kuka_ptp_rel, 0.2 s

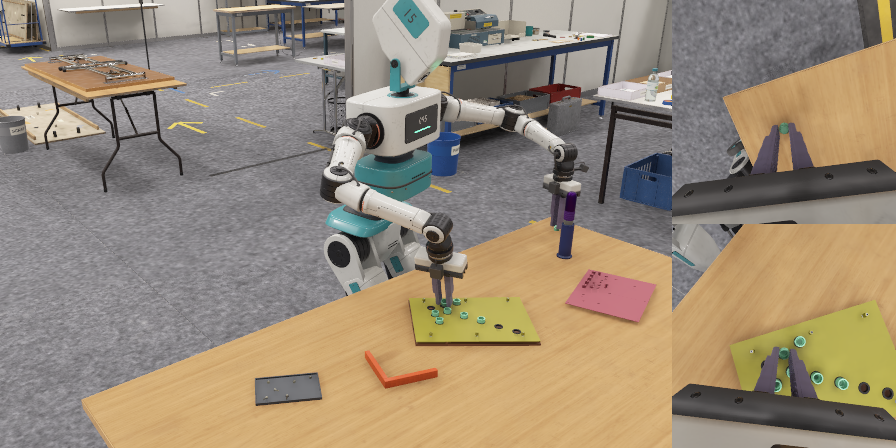R joints 69 65 -81 75 -77 78 -94, 466 -402 34, -6 31 -95, 98 18 0, 18. L joints 73 50 -86 83 -100 80 -82, 512 325 23, 0 0 -100, 91 -42 0, 18. Torso joints 333. Base. Camera 1215 -1841 925, -57 73 -38, 79 61 -2

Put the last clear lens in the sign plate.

R: PTP_REL {A1 -0.19, A2 -0.22, A3 -0.02, A4 -0.77, A5 0.08, A6 -0.06, A7 -0.61}
R: GRIP(0.3)
L: PTP_REL {A1 -0.13, A2 -0.15, A3 -0.05, A4 -0.33, A5 -0.05, A6 -0.16, A7 -0.16}
